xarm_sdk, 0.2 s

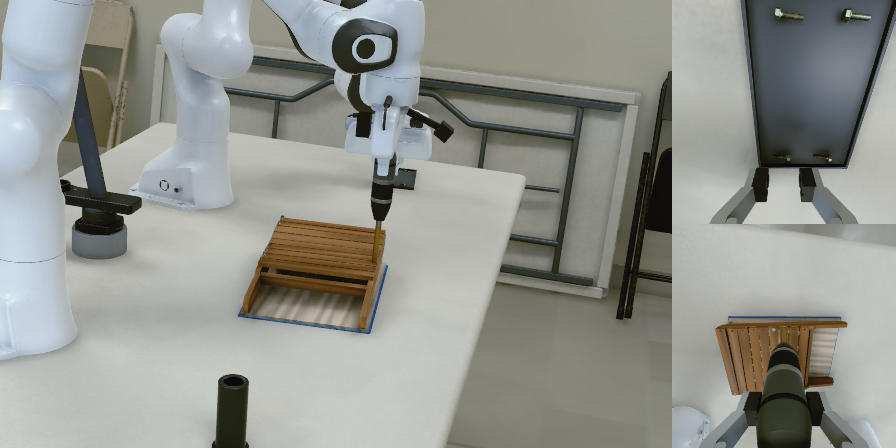R 520 5 244, 0 0 -100, 11 -99 0, 37. L 406 651 39, 0 0 -100, 99 14 0, 25. Camera 830 -1692 751, -21 92 -34, 97 25 8
right.set_servo_cartesian([519.6, 5.1, 244.4, -179.9, 0.0, 6.5])
right.set_gripper_position(389)
left.set_servo_cartesian([406.3, 650.6, 38.9, 180.0, 0.1, 98.2])
left.set_gripper_position(269)

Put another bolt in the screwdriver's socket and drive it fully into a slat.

right.set_servo_cartesian([519.6, 5.0, 240.4, -179.8, -0.2, 6.5])
right.set_gripper_position(13)
left.set_servo_cartesian([406.3, 650.6, 38.9, 180.0, 0.2, 98.2])
